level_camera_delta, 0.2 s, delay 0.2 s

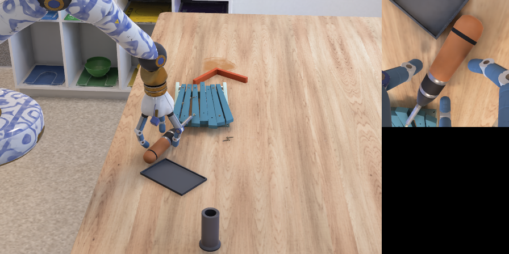R -82 863 1509, 6 99 10, -85 0 52, 73, tips 0 -45 147, 39 22 147, -39 22 147. Base. Camera 903, 0 48 88, 100 0 0

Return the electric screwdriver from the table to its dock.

R501504500500500500501t500499500i500500500m500500500 B500500500
